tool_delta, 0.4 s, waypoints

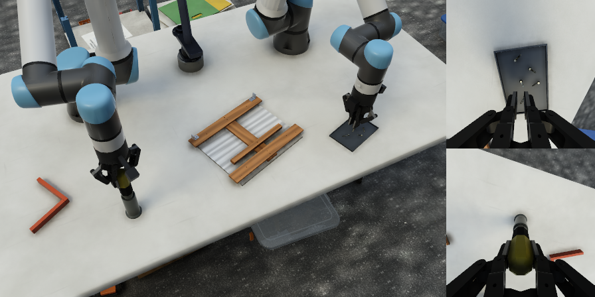R -273 892 614, 0 100 0, -75 0 -66, 32. L 423 1014 919, 0 100 0, 58 0 -82, 11. Camera 1073, -1 78 62, 100 1 0

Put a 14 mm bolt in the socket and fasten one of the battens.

R500500501500500500490 L500502531500501492500
